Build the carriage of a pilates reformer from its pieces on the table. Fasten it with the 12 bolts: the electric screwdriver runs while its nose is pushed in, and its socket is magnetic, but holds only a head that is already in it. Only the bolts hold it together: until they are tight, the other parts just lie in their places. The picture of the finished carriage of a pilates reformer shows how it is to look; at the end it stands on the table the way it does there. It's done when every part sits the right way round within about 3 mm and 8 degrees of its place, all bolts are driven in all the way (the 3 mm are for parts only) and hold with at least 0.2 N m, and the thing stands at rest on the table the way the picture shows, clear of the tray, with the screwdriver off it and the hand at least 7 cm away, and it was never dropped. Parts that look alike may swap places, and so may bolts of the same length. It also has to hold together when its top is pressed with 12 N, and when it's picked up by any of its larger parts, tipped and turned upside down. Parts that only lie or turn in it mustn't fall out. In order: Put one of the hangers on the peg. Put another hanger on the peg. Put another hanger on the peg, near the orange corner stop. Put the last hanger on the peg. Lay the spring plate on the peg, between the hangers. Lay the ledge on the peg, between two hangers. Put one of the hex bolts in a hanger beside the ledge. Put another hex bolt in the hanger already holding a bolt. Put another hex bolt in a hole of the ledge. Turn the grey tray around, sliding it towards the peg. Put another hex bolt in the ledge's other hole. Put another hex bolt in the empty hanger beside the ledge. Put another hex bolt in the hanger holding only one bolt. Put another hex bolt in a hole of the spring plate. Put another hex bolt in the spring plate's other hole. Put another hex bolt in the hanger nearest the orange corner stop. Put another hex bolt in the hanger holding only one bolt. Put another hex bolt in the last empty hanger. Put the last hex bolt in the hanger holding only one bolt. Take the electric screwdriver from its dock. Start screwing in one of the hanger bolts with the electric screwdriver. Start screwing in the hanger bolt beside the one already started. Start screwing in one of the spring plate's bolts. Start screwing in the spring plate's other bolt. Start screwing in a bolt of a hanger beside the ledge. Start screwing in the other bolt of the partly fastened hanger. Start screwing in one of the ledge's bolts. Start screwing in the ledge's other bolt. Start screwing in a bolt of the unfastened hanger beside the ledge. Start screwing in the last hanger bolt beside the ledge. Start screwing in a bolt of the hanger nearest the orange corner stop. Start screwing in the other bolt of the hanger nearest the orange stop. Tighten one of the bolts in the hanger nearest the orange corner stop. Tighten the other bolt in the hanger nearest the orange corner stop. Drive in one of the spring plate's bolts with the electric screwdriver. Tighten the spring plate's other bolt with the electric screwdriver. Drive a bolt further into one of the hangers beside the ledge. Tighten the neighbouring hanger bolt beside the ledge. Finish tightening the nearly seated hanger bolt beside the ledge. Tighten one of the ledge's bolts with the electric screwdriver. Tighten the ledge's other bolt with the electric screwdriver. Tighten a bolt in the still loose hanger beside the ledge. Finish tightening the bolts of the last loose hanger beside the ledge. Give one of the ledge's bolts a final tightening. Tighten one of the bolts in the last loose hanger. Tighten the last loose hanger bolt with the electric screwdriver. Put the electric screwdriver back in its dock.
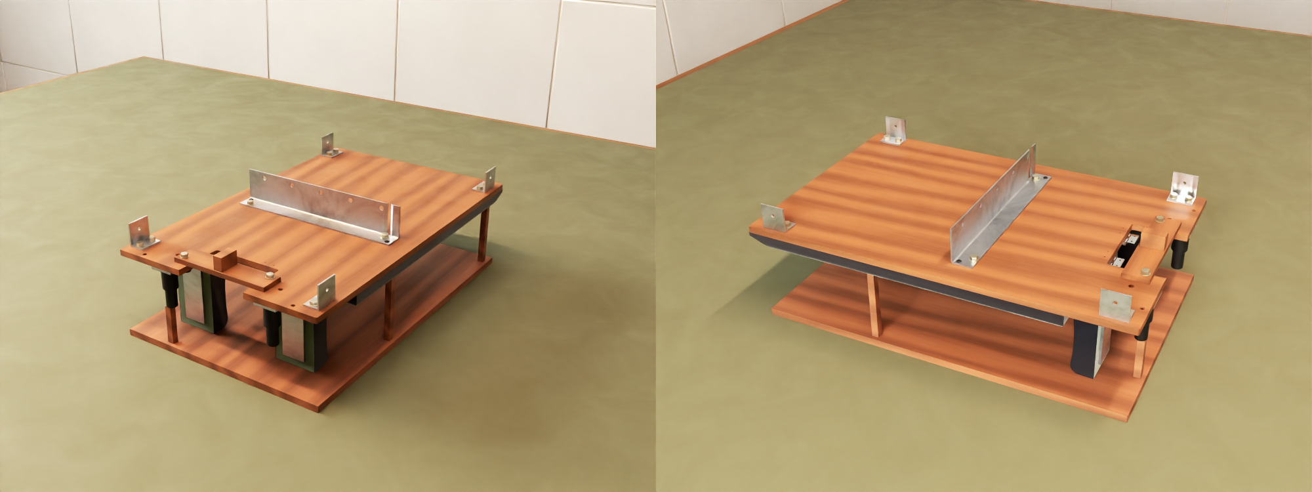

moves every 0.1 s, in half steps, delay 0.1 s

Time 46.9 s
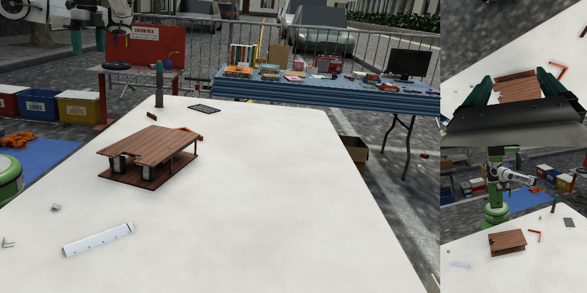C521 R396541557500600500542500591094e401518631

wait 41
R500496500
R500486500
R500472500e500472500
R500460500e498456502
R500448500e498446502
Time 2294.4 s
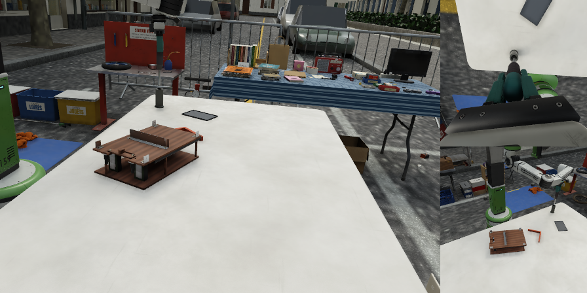C521 R432554702505600500514500401032e452498622

R498540498
R500546500
R500548500
R498548500
R498542500
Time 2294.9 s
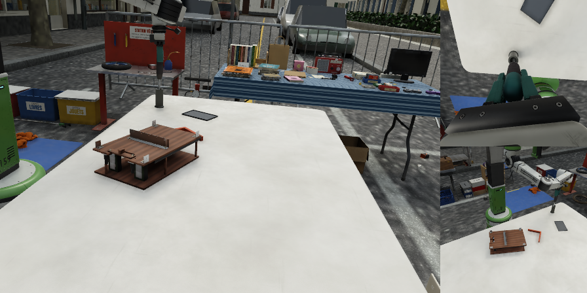C521 R432567702504600500514500401032e450504621

R500534500
R500522500
R500514500
hold
hold
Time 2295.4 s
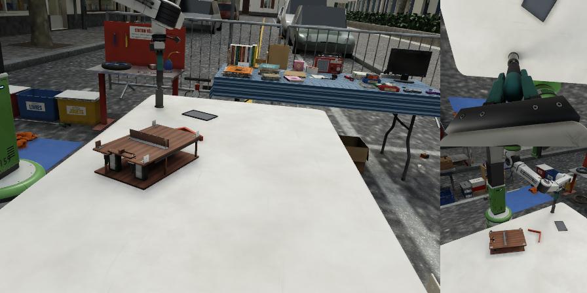C521 R432575702504600500514500401032e449509621

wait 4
R500498500
R500502502
R500506502
R500508502
R500506500500502498500
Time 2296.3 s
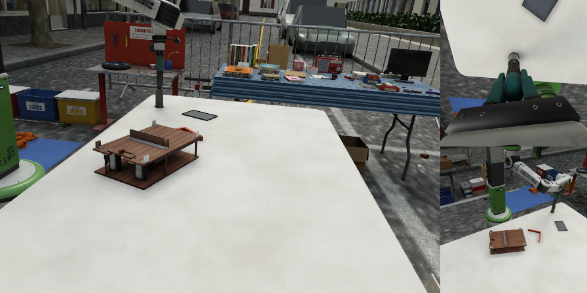C521 R432577702504600500514500401032e448509622

R500506500
R500506500500500500500
R500506500
R498504500
R498502500
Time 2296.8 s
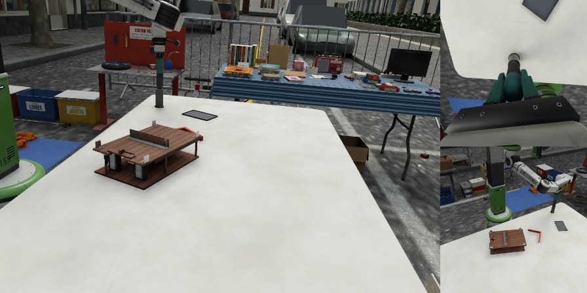C521 R432579702504600500514500401032e448510622

R500502500
hold
R500500498
hold
hold
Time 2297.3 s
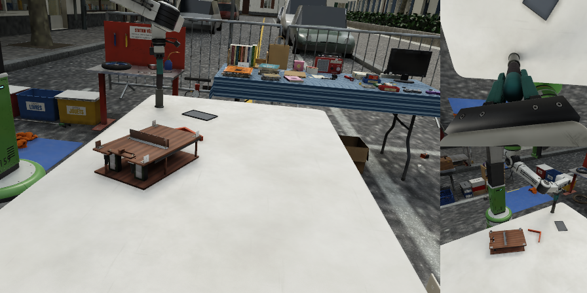C521 R431580702504600501514500401032e448511622

hold
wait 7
R500502498500500500524
hold
hold
hold
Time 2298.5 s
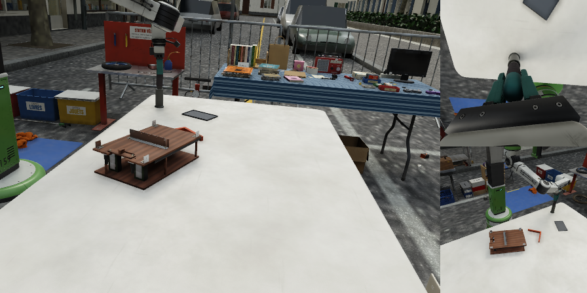C521 R432580702504600502514501401032e448511621

hold
hold
R500500502
hold
R500496500500500500504
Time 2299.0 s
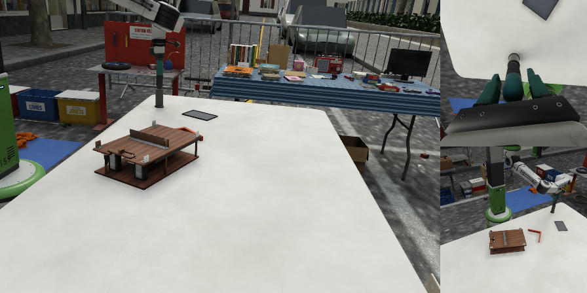C521 R432581702504600501514500401056e448511621

R500488500
R500478500e502496500
R500468500
R500460500
R500452500
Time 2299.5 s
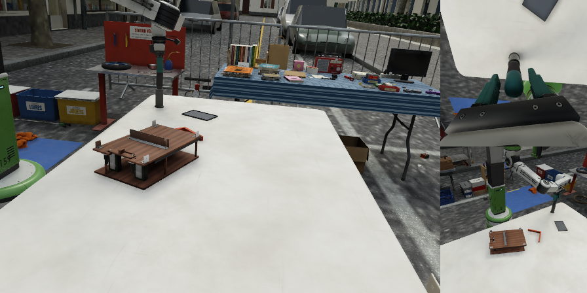C521 R432577702504600501514500401060e448510621

R498448500500500500510
R498444500
R498442500
R498438502
R500444500
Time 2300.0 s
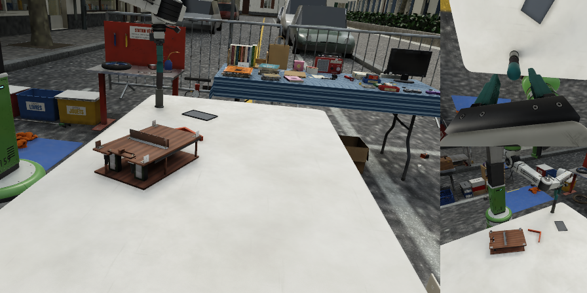C521 R432562702504600501514501401066e451502622

R500456500
R500472500
R500486500
R500496500
hold
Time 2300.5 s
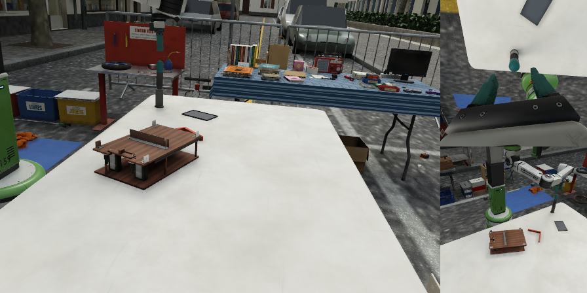C521 R431552702504600501514500401070e452497622

hold
hold
hold
hold
hold
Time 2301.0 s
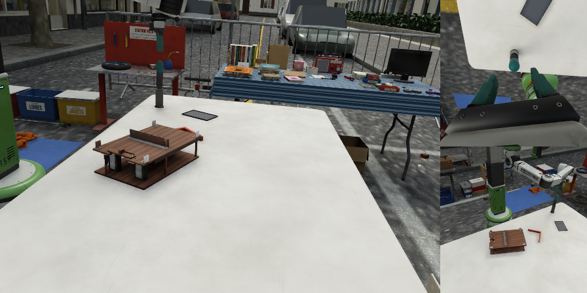C521 R431552702504600501514500401070e452497622

hold
hold
hold
hold
hold
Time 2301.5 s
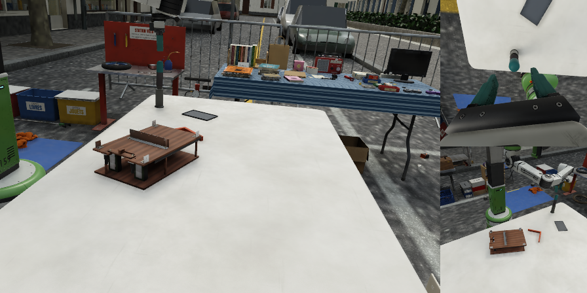C521 R432552702504600501514500401070e452497622

done
